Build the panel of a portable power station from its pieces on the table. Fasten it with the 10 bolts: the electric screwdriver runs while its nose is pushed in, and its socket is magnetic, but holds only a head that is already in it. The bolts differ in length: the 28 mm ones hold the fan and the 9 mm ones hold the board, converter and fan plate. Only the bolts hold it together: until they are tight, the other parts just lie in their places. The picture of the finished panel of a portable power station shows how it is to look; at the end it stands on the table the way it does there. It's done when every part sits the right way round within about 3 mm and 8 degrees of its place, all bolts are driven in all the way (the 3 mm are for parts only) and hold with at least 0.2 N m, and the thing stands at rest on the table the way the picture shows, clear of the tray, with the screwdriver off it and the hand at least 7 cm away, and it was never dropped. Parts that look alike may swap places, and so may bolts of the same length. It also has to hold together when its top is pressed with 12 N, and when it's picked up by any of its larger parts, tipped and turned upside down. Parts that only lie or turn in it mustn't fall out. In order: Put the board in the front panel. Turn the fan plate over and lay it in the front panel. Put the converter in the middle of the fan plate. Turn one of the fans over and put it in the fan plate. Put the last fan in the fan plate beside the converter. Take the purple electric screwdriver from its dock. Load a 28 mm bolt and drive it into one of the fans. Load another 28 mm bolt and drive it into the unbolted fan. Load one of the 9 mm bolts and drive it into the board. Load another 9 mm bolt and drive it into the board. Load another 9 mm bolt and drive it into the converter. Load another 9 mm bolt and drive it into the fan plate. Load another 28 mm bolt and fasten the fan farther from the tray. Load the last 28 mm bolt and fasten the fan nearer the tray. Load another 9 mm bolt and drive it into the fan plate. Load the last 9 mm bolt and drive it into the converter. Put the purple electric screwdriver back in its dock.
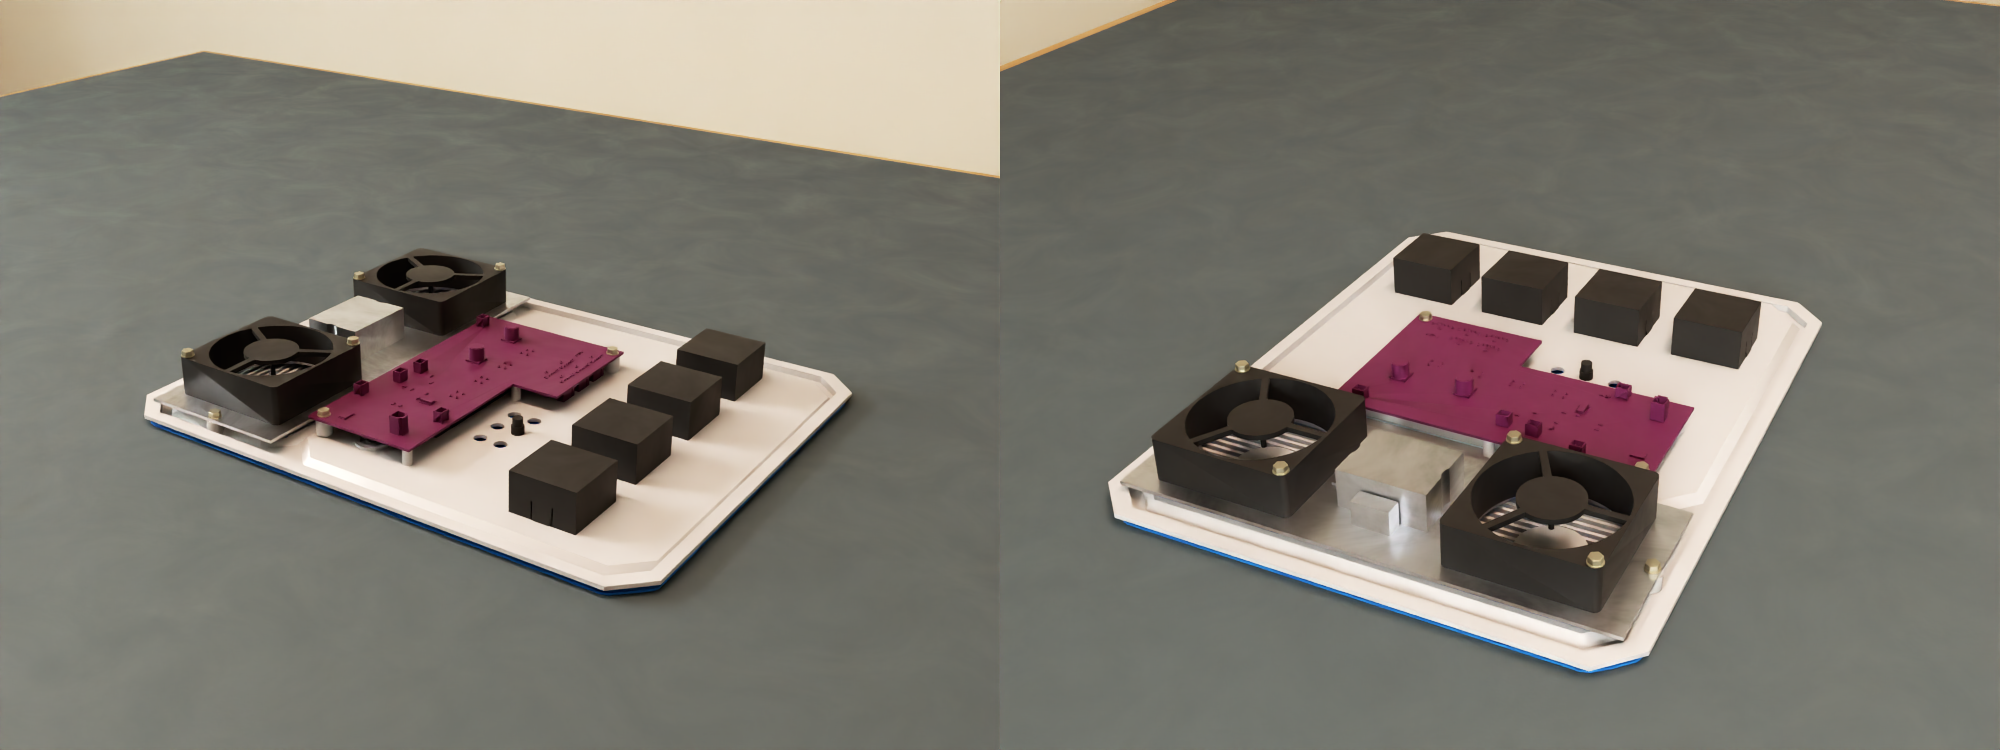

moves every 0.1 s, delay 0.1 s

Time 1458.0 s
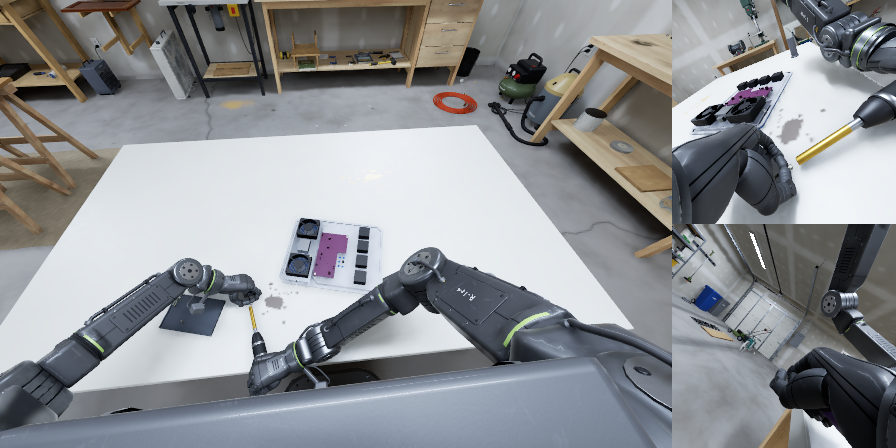C554 R458675250446578469425439474000t529555586i517533556m505530558r492525557l483524555e551608291 L445677301516595472413500452000t515466589i516455591m506463553r492464548l482466543e398603241 E494554

R501499499t499502498r499510487
hold
hold
hold
hold
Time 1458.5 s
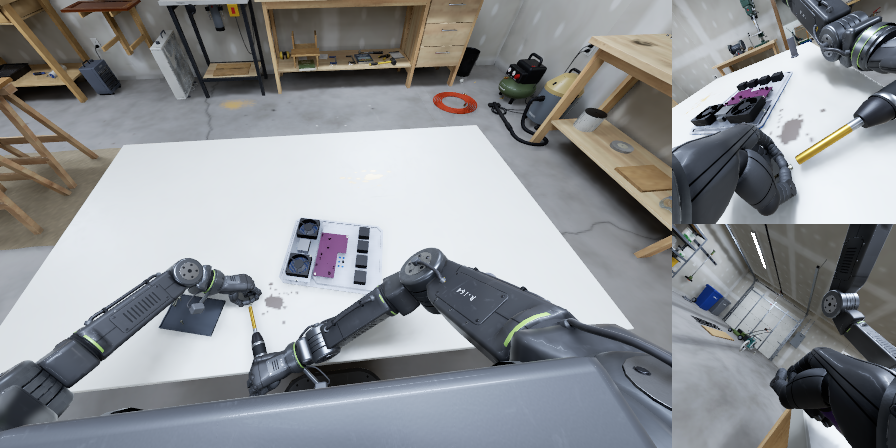C554 R458676250446579470425439473000t529555585i517533556m505530558r493525557l483524555e551609291 L444677301516595472413500452000t515466589i516455591m506463553r492464548l482466543e398603241 E494554

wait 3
R501499500501500501500
Rl498511484
Lt501496498l500499500
L501502499r500500499
Rt499501500
Ll500500499
L501501499
hold
Lm500500499
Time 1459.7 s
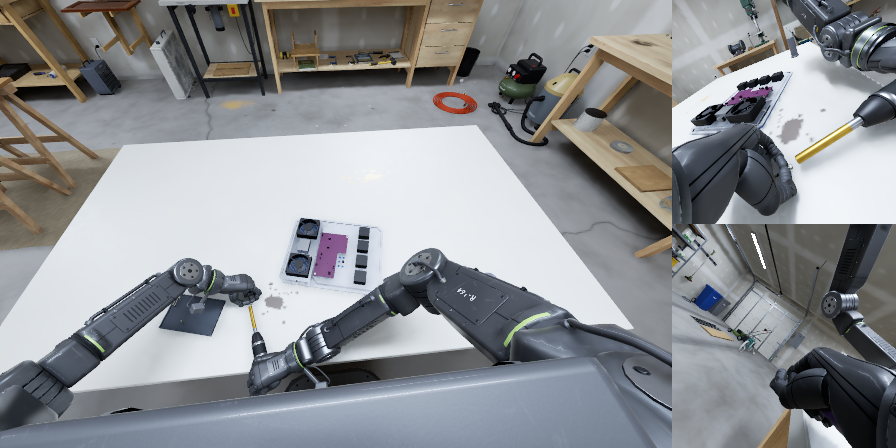C554 R458676250445578470426438473000t529555586i517533556m505530558r493525557l482524555e551609291 L444677302516595472413500452000t515466589i516455590m506462553r492464547l481465542e398604241 E494554

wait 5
Le505506497
Rt499501499
L501502499
hold
